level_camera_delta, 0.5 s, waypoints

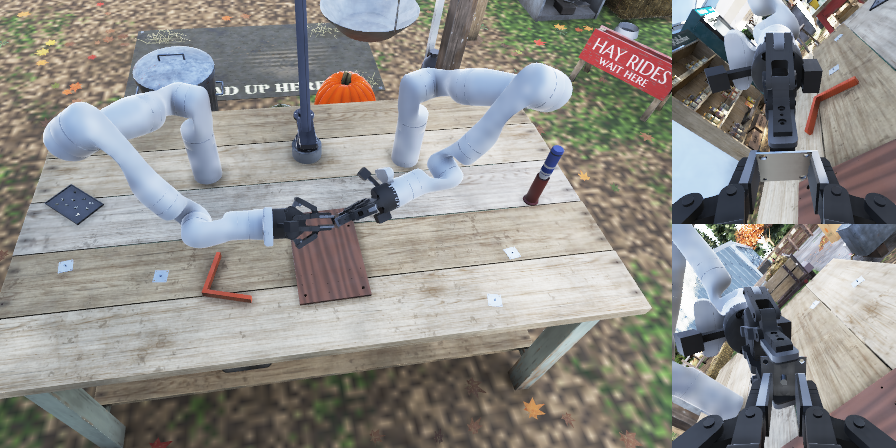R 0 908 736, 97 15 21, 4 70 -71, 18. L 47 910 750, -89 16 -43, -21 70 68, 36. Camera 1844, 3 78 63, 100 -3 0

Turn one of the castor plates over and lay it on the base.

R508500502500500500500 L500500500500500500490
